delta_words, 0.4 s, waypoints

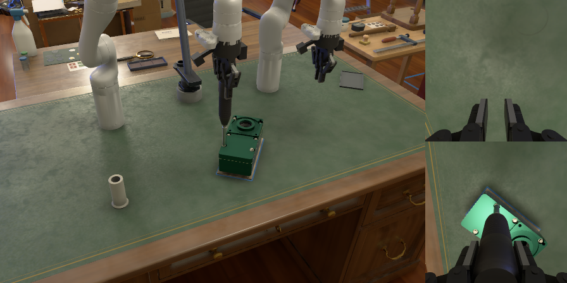R 35 543 970, -1 100 -1, -40 1 92, 36. L 354 608 1177, 0 100 0, -25 0 97, 17. Camera 829, 0 60 80, 100 0 0

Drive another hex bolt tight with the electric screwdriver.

R down 9 tipaway 0 close 10
